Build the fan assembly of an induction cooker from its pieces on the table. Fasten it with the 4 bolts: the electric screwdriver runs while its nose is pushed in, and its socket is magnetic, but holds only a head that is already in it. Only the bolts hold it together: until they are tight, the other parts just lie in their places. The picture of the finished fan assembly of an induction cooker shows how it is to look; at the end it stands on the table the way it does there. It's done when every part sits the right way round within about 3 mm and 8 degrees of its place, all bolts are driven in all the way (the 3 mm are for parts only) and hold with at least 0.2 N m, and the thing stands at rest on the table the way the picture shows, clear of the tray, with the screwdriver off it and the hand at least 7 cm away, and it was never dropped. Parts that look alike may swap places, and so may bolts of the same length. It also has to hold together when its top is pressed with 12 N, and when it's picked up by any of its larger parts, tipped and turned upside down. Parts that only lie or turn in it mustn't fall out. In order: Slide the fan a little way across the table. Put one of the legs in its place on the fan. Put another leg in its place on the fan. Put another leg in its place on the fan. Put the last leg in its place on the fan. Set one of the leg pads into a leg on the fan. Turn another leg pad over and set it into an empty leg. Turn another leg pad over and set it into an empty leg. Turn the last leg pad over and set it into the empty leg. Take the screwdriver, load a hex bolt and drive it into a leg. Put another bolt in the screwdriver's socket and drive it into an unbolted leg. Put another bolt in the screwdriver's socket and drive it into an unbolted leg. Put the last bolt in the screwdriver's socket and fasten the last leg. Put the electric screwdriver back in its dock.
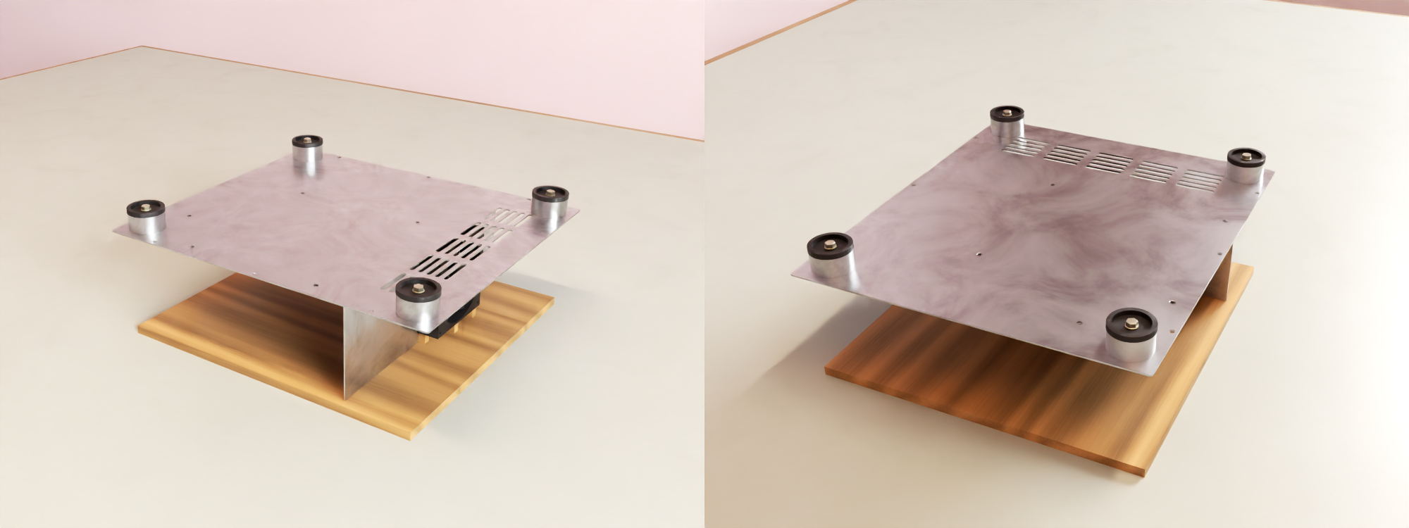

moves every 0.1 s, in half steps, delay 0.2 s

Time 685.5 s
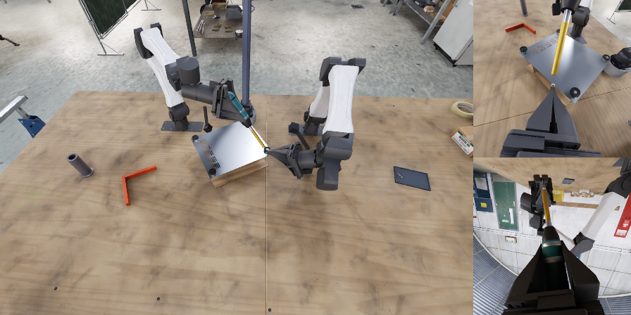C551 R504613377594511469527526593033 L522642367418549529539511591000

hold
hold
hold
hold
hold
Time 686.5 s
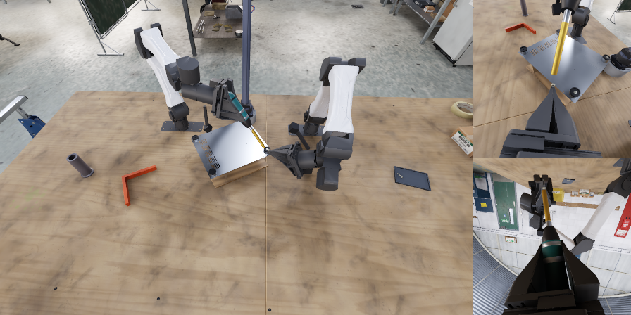C551 R504613377594511469527526593033 L522642367418549529539511591000

hold
hold
hold
hold
hold
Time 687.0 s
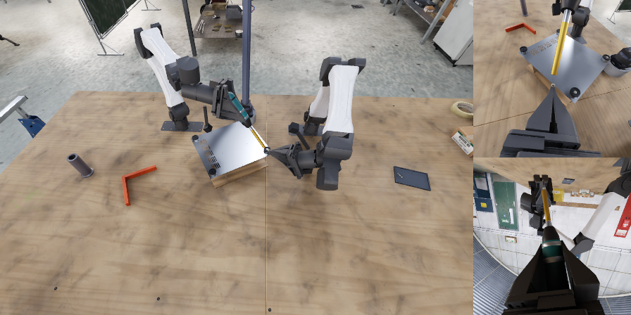C551 R504614377594511469527526593033 L522642367418549529539511591000

hold
hold
hold
hold
hold
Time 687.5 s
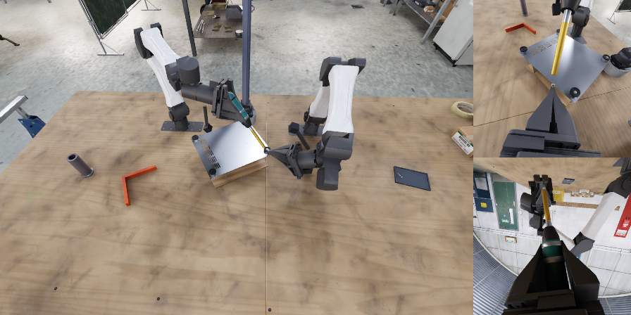C551 R504614377594511469527526593033 L522642367418549529539511591000

hold
hold
hold
hold
hold
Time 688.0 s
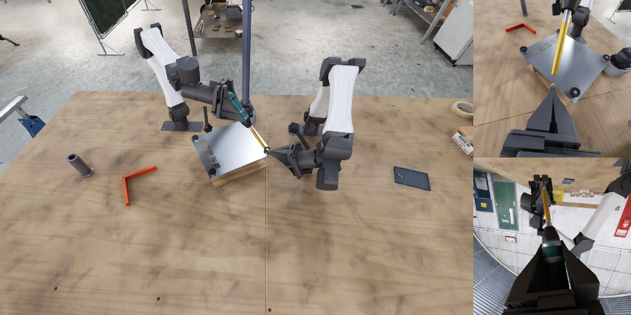C551 R504614377594511469527526593033 L522642367418549529539511591000

hold
hold
hold
hold
hold
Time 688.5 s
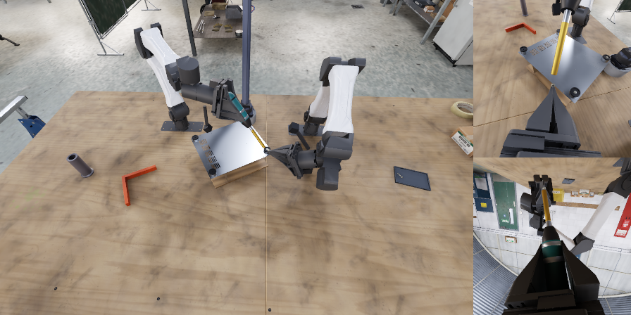C551 R504614377594511469527526593033 L522642367418549529539511591000

hold
hold
hold
hold
hold
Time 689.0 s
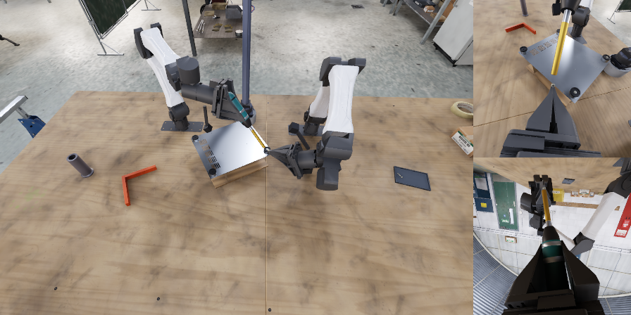C551 R504614377594511469527526593033 L522642367418549529539511591000

hold
hold
hold
hold
hold
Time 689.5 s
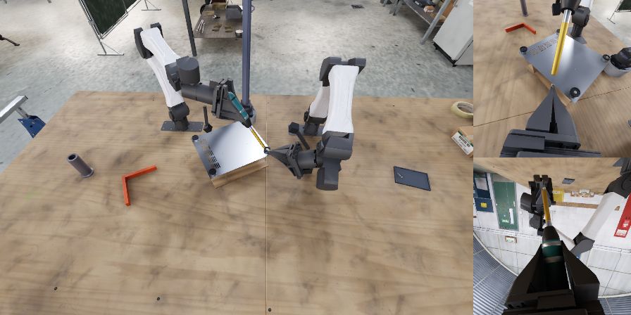C551 R504614377594511469527526593033 L522642367418549529539511591000

hold
hold
hold
hold
hold
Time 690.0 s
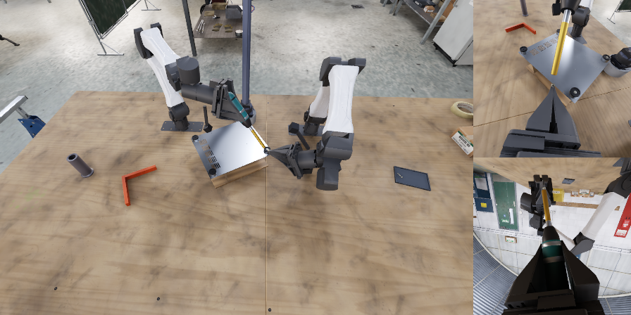C551 R504614377594511469527526593033 L522642367418549529539511591000

hold
hold
hold
hold
hold
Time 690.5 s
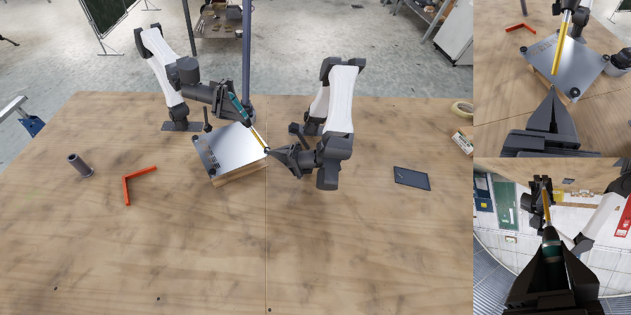C551 R504614377594511469527526593033 L522642367418549529539511591000

hold
hold
hold
hold
hold
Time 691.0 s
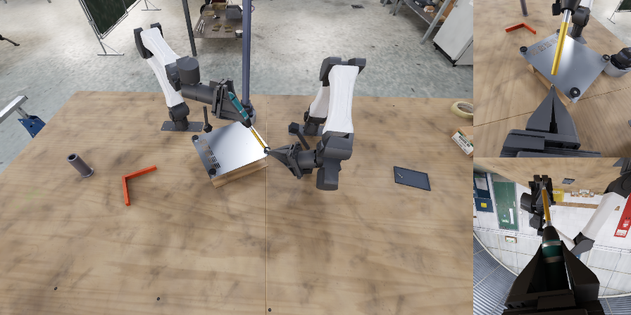C551 R504614377594511469527526593033 L522642367418549529539511591000

hold
hold
hold
hold
hold
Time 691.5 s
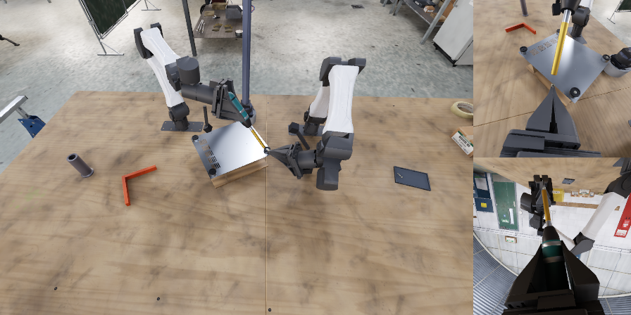C551 R504614377594511469527526593033 L522642367418549529539511591000

hold
hold
hold
hold
hold
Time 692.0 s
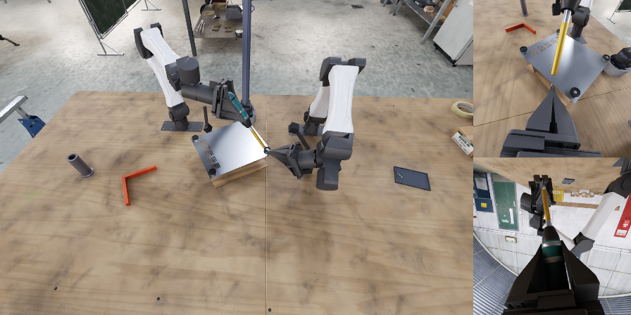C551 R504614377594511469527526593033 L522642367418549529539511591000

hold
hold
hold
hold
hold
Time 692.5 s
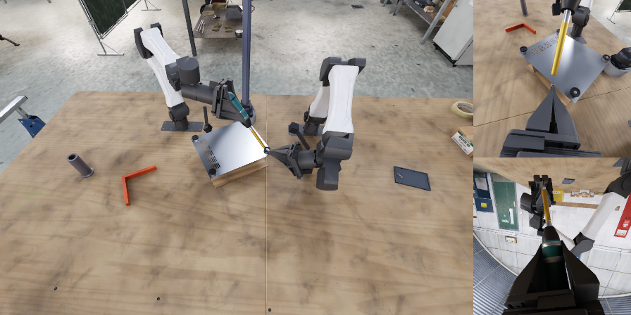C551 R504614377594511469527526593033 L522642367418549529539511591000

hold
hold
hold
hold
hold
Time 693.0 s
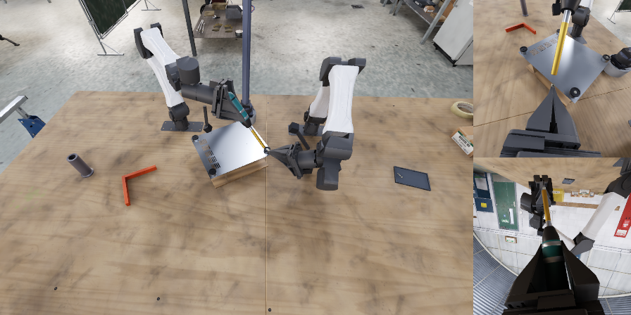C551 R504614377594511469527526593033 L522642367418549529539511591000

hold
hold
hold
hold
hold
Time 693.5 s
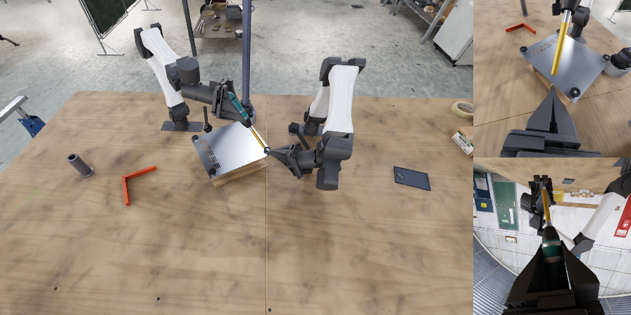C551 R504614377594511469527526593033 L522642367418549529539511591000

hold
hold
hold
hold
hold
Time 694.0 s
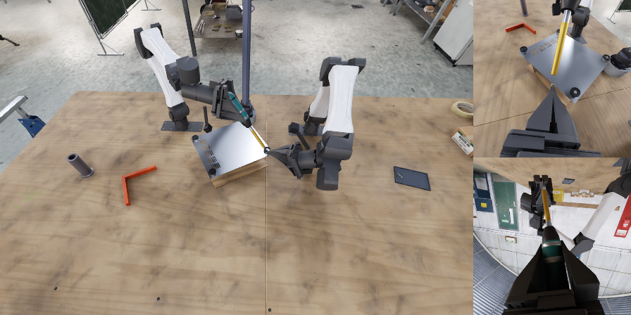C551 R504614377594511469528526593033 L522642367418549529539511591000

hold
hold
hold
hold
hold
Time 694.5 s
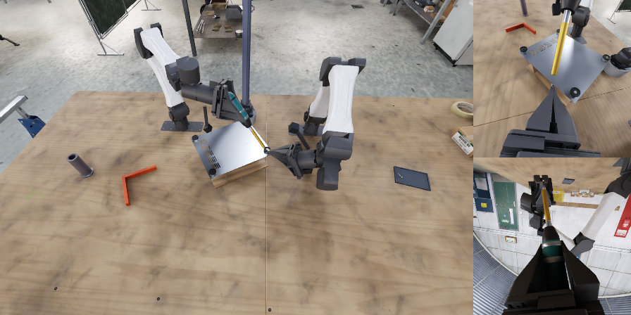C551 R504614377594511469528526593033 L522642367418549529539511591000

hold
hold
hold
hold
hold
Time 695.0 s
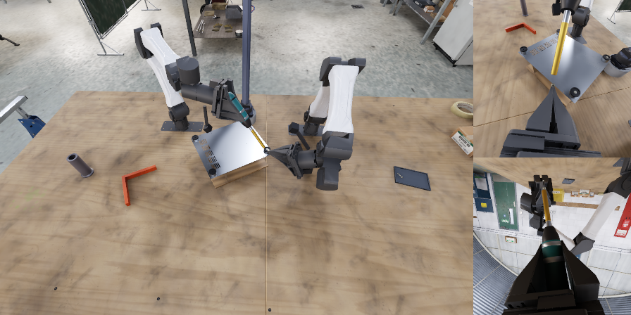C551 R504614377594511469528526593033 L522642366418549529539511591000

hold
hold
hold
hold
hold
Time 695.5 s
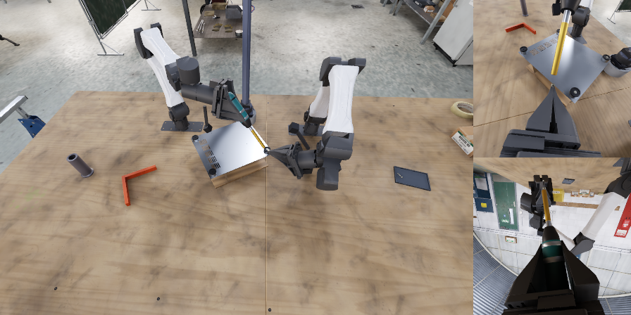C551 R504614377594511469528526593033 L522642366418549529539511591000

hold
hold
hold
hold
hold
